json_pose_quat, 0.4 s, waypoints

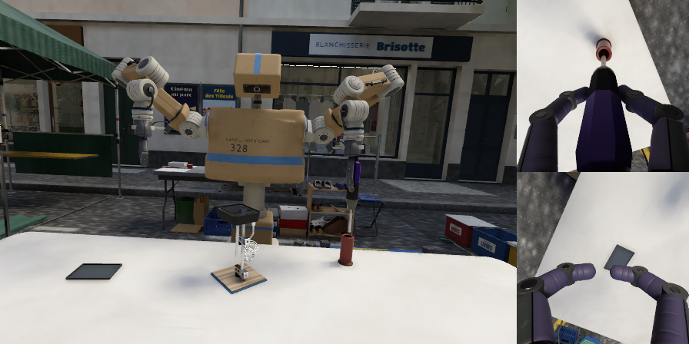R 351 -338 292, 0 0 -100, 87 49 0, 14, tips 0 -16 130, 0 15 131. L 339 326 258, 5 7 -100, -87 49 -1, 27, tips 0 23 146, 0 -20 146. Base. Camera 1158 49 409, -99 -3 -14, -4 100 4
{"right": {"position": [0.351, -0.338, 0.292], "rotation": [0.000, -0.504, -0.864, -0.001], "gripper": 0.014, "thumb": [0.000, -0.016, 0.130], "index": [0.000, 0.015, 0.131]}, "left": {"position": [0.339, 0.326, 0.258], "rotation": [0.037, -0.503, 0.864, 0.016], "gripper": 0.027, "thumb": [0.000, 0.023, 0.146], "index": [0.000, -0.020, 0.146]}, "base": [0.000, 0.000, 0.000]}

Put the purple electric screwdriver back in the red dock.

{"right": {"gripper": 0.015, "index": [0.000, 0.015, 0.130]}, "left": {"position": [0.337, 0.323, 0.217], "rotation": [0.037, -0.505, 0.862, 0.016], "gripper": 0.012, "thumb": [0.000, -0.002, 0.135], "index": [0.000, 0.016, 0.126]}}
